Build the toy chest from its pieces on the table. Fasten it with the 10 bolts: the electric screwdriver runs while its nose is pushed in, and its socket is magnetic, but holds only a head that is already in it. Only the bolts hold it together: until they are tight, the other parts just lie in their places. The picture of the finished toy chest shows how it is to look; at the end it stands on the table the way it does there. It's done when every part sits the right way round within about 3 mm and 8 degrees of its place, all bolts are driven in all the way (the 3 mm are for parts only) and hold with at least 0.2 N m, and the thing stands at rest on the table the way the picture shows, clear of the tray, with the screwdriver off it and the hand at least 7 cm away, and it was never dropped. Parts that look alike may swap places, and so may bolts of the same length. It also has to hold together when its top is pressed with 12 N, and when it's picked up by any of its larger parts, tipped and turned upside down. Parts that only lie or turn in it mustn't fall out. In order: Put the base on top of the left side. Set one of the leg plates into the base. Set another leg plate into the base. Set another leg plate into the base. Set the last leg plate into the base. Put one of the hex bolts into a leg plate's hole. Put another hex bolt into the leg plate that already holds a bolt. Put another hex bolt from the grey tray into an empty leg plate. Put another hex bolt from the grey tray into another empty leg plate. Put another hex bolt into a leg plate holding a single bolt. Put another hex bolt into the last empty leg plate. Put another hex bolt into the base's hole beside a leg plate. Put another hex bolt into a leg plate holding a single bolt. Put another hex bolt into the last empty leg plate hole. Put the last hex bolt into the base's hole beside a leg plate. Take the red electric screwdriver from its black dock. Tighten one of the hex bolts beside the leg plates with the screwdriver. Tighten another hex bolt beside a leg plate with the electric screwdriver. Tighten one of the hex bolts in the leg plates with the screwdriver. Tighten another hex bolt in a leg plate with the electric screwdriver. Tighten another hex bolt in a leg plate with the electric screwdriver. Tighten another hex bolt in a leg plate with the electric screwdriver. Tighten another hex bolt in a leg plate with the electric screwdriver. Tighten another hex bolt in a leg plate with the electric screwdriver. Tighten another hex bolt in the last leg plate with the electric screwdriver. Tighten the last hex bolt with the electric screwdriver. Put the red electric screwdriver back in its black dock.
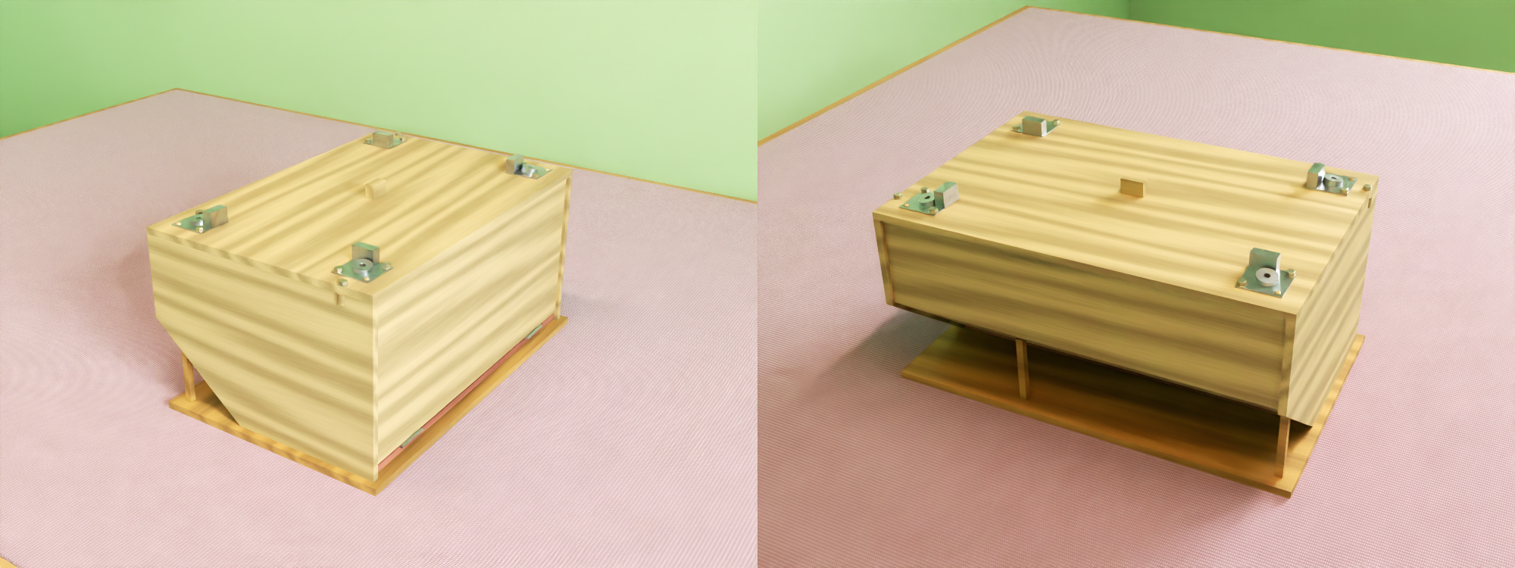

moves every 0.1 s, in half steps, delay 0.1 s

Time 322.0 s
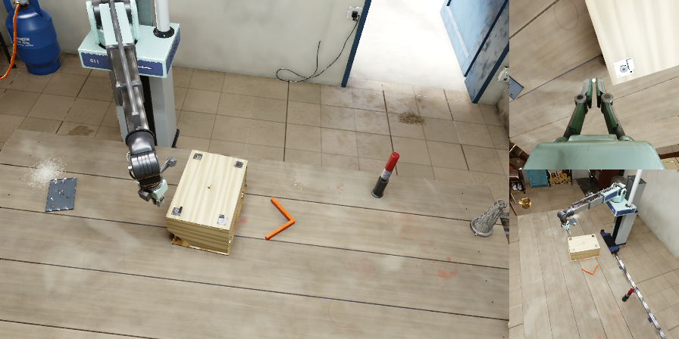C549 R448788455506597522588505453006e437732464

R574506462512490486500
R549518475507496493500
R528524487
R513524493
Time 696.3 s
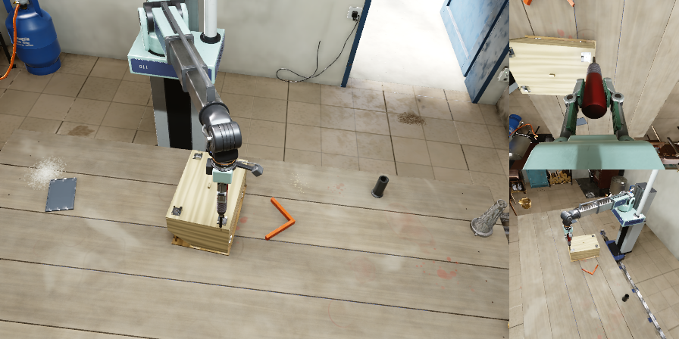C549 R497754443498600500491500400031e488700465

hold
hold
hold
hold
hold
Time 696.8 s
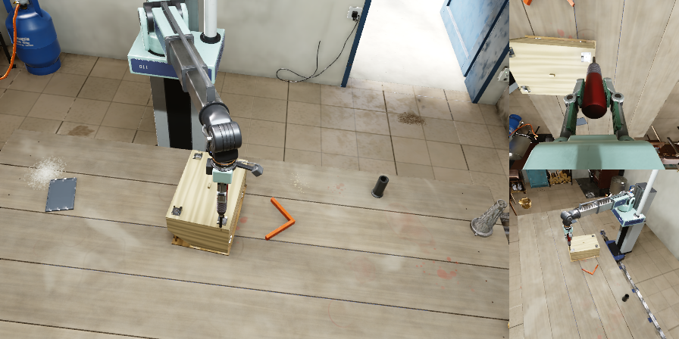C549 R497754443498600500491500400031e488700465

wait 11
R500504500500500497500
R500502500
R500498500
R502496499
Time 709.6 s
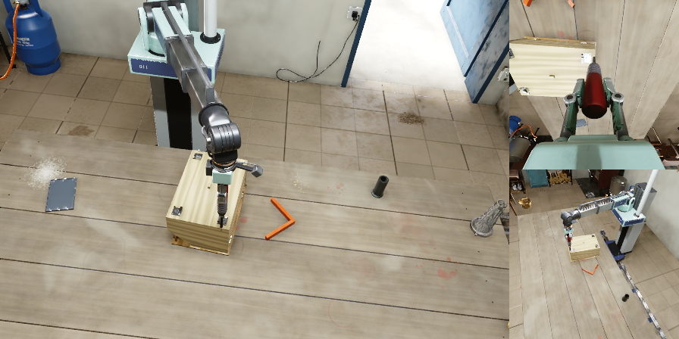C549 R497756443499600500491500400031e488702465

hold
hold
R502510499
hold
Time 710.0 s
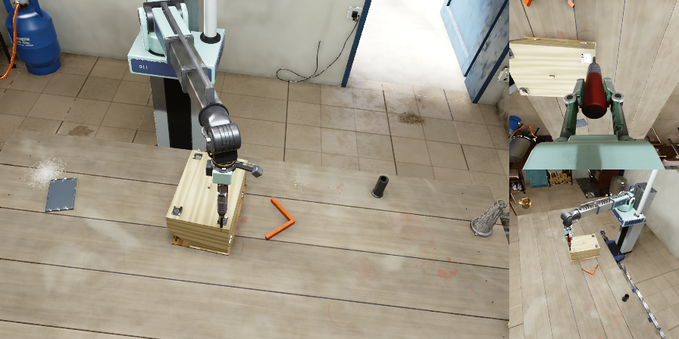C549 R497756443499600500491500400031e488702465

R500510500
hold
R500510500
hold
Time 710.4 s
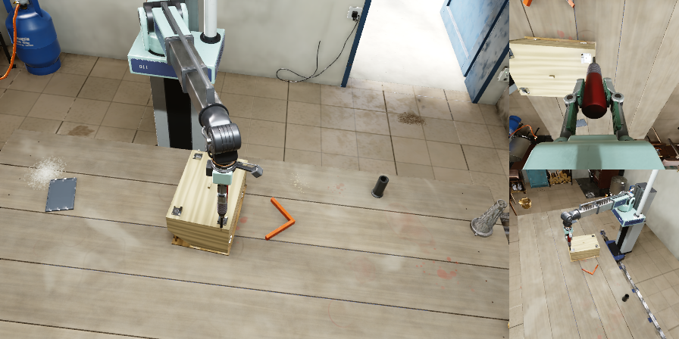C549 R497756443499600500491500400031e488702465

R502512499
hold
hold
hold
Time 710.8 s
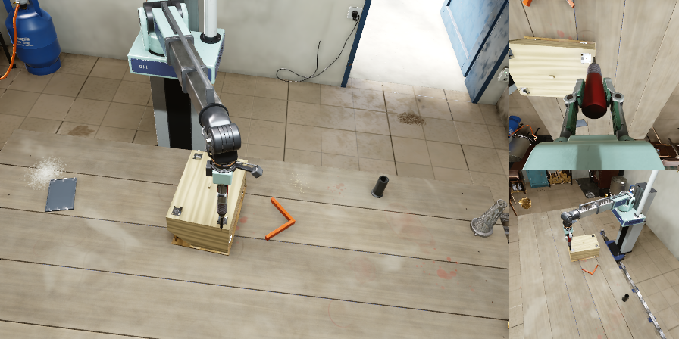C549 R497756443499600500491500400031e488702465

R500512500
hold
R502512499
R502512499
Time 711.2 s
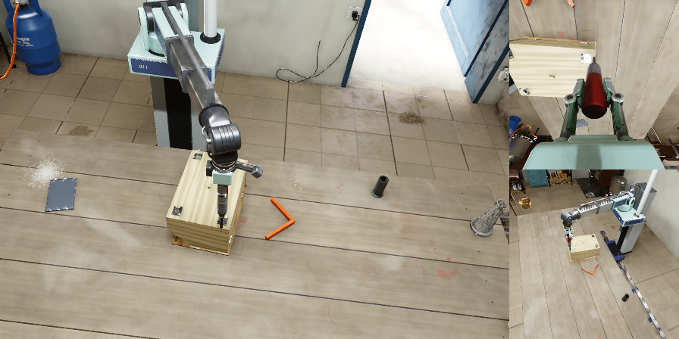C549 R497756443499600500491500400031e488702465

hold
hold
R500512500
hold
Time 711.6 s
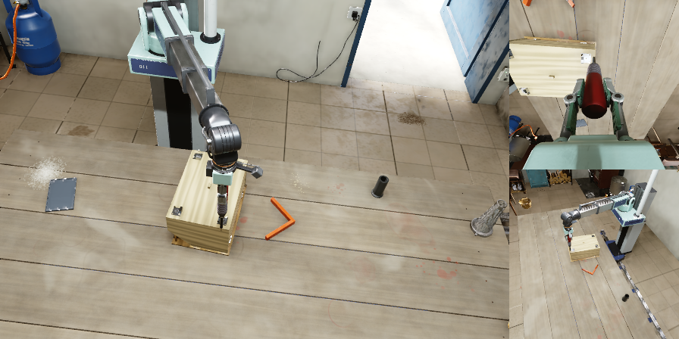C549 R497756443498600500491500400031e488702465

hold
hold
hold
hold
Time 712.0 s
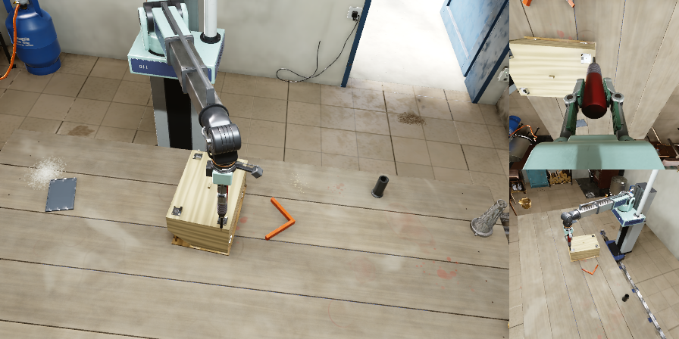C549 R497756443499600500491500400031e488702465

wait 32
R500508500
R501490502
R498470511
R489448540
R477434575
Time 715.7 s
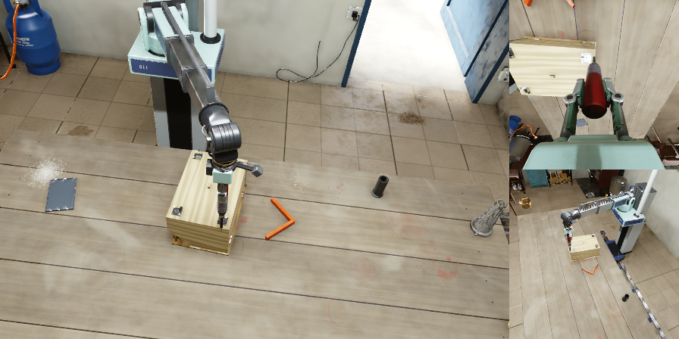C549 R497753444499600500491500400031e487699467

R468436604
R463454617
R460468622
R456476625
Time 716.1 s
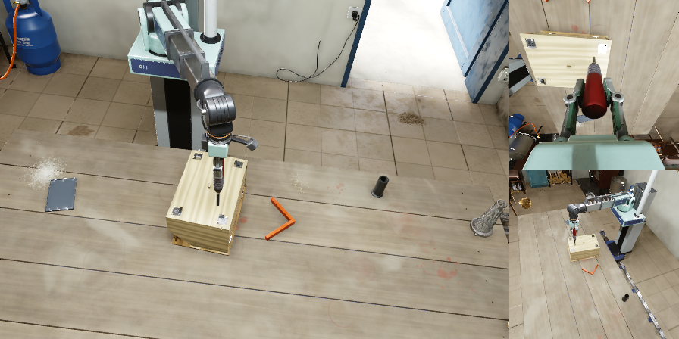C549 R491744463499600500491500400031e482692485

R458484626
R459490628
R461494628
R461496628
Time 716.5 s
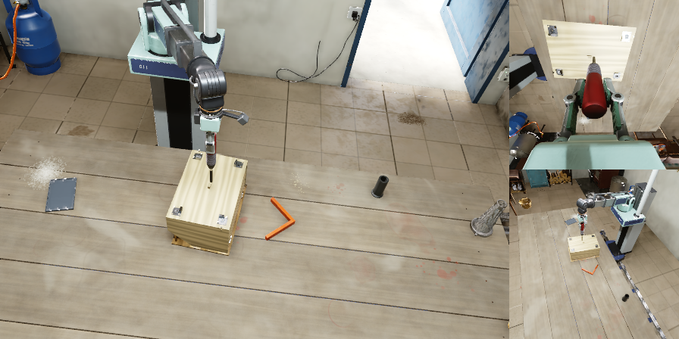C549 R485742482499600500491500400031e477691501

R461502628
R461506628
R460512627
R461516624
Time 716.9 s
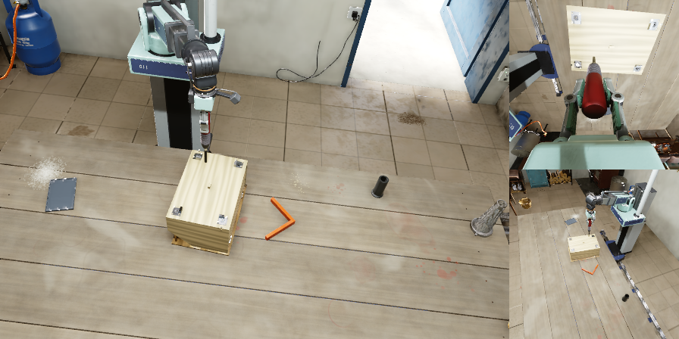C549 R479743504499600500491500400031e470692522

R466522608
R476524586
R484528560
R490528537
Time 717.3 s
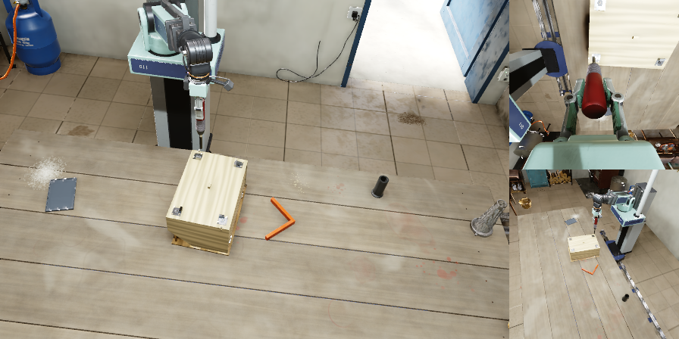C549 R473747522499600500491500400031e464697543

R494524519
R497518507
R498512501
R500506500
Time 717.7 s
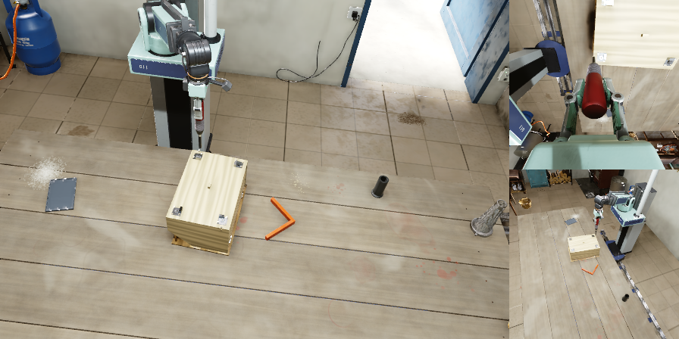C549 R473751525499600500491500400031e463700546

hold
hold
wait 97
R498502501
R496504501
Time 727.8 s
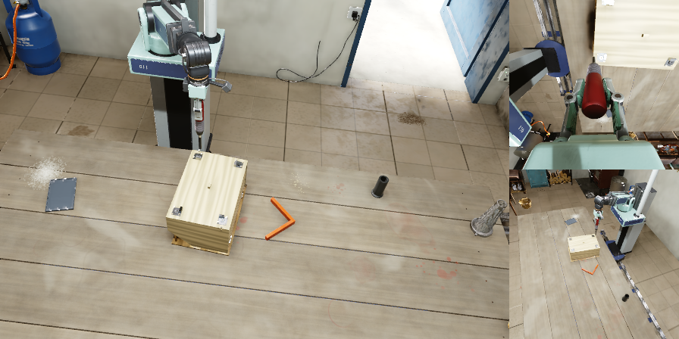C549 R473751525499600500491500400031e463701546

R493508500
R493508500
R496506501
R500504500
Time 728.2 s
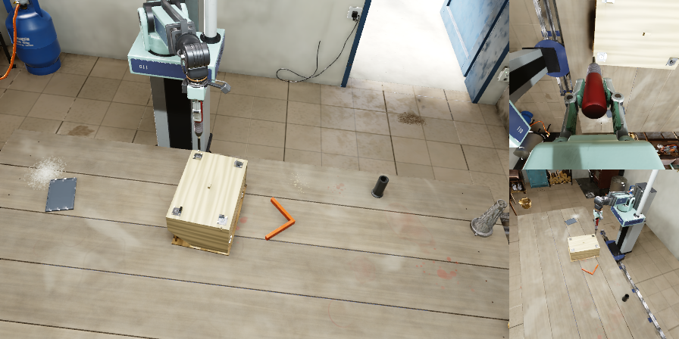C549 R472753525499600501491500400031e462702546

R500504500
R500504500
R500504500
R500506500
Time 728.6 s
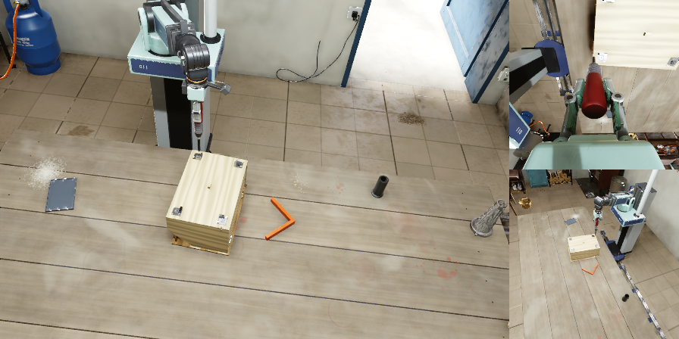C549 R472754525499600500491500400031e462703546

R499510498
R500512500
R500516500
hold
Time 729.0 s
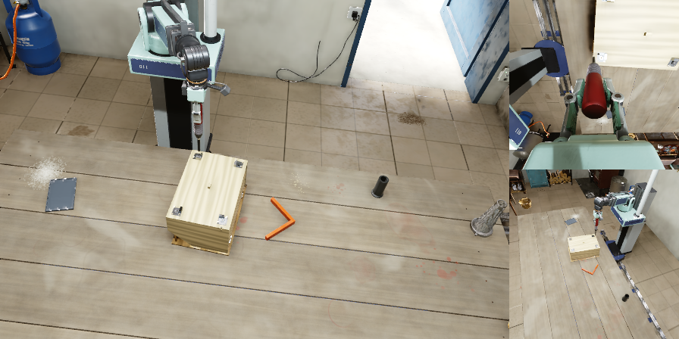C549 R472755525499600500491500400031e462704546

R500510500
hold
R500510500
hold
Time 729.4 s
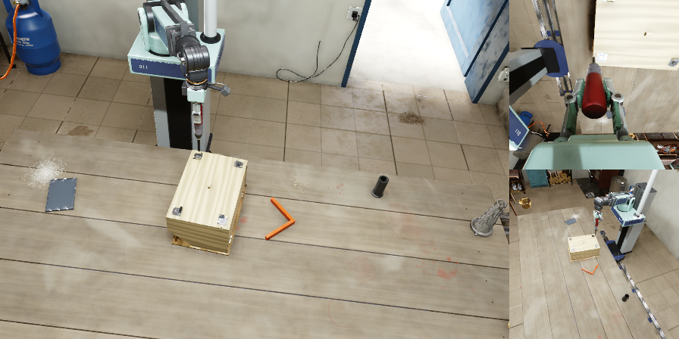C549 R472755525499600500491500400031e462704546

R500510500
hold
R502512499
hold
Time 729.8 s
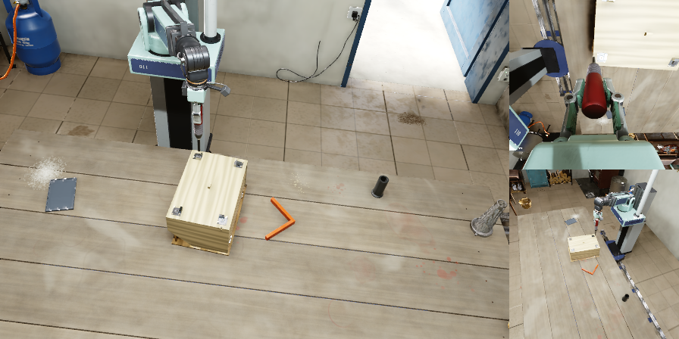C549 R472755525499600500491500400031e462704546

hold
R502498499
R500498500
R500500500500500500500
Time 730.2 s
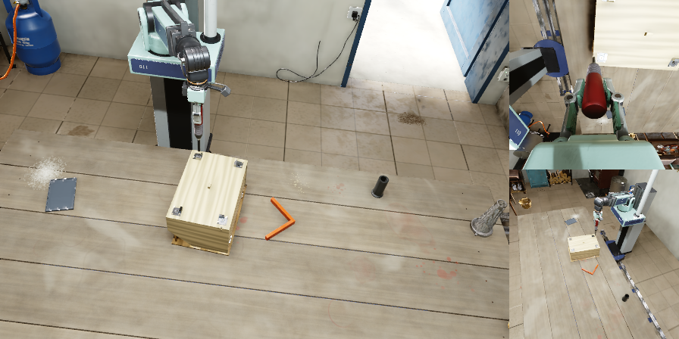C549 R472755525498600501491500400031e462704546

R500504500
hold
hold
hold
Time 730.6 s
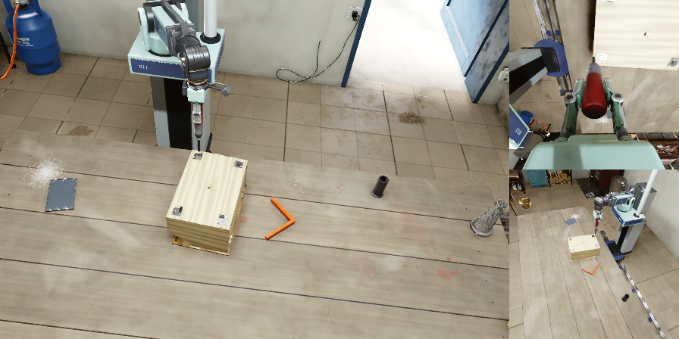C549 R472755525498600501491501400031e462704546

hold
hold
hold
hold
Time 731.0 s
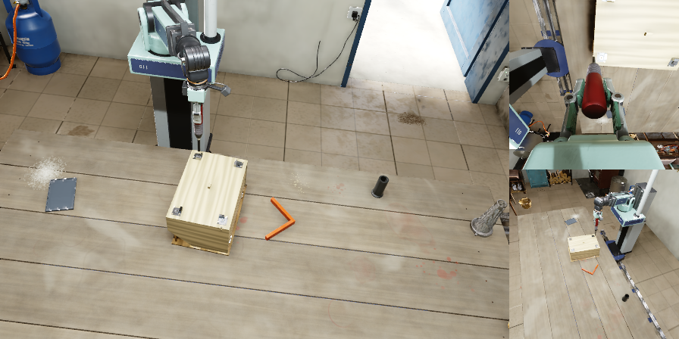C549 R472755525498600501491501400031e462704546

R500508500
R498512501
R498514501
hold
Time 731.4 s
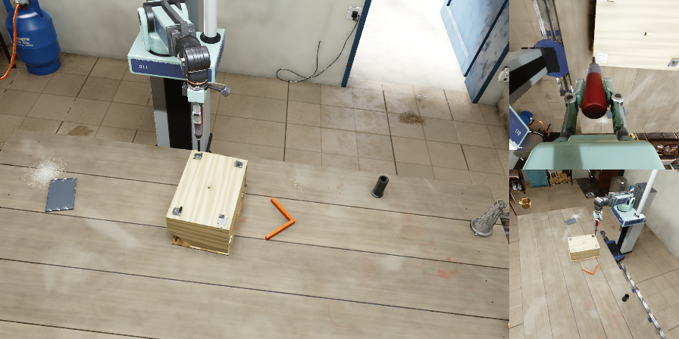C549 R472756525499600501491500400031e462704546

hold
hold
hold
R500510500
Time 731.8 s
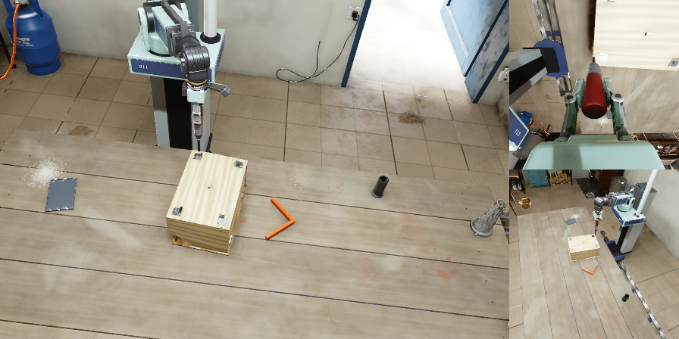C549 R472756525499600500491500400031e462704546

hold
hold
hold
hold
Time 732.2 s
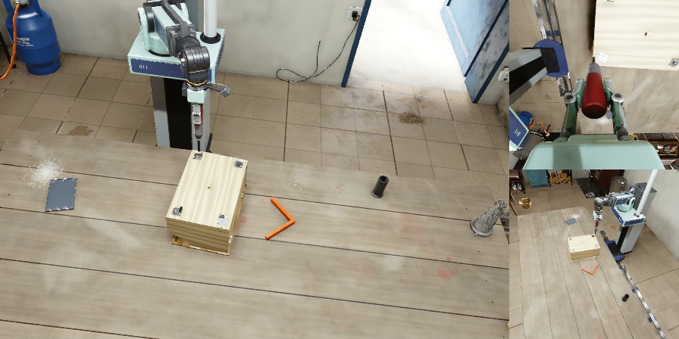C549 R472756525499600500491500400031e462704546

hold
hold
hold
R500510500
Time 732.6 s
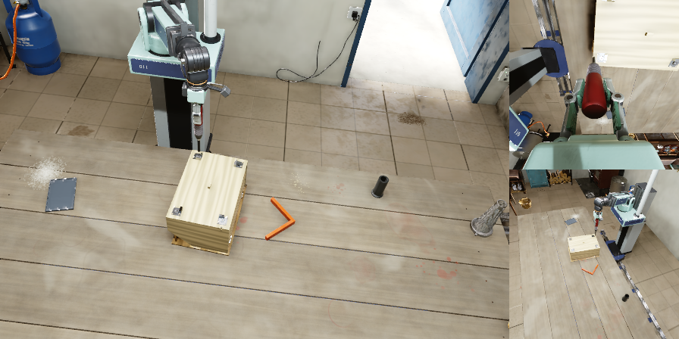C549 R472756525499600500491500400031e462705546

hold
hold
hold
R500510500
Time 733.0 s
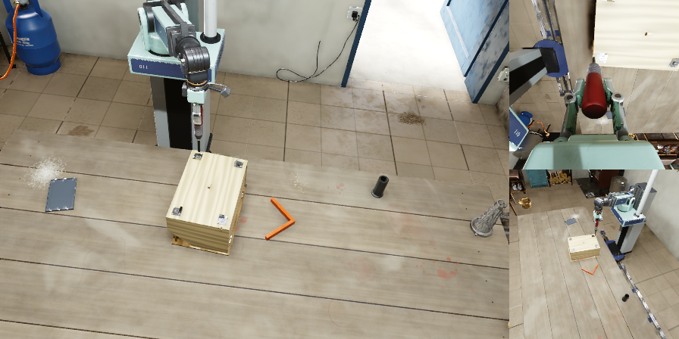C549 R472756525499600500491500400031e462705546

hold
hold
hold
hold
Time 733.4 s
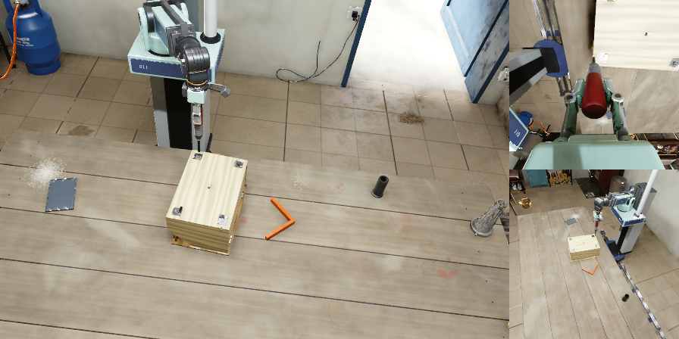C549 R472756525499600500491500400031e462705546

hold
hold
hold
hold
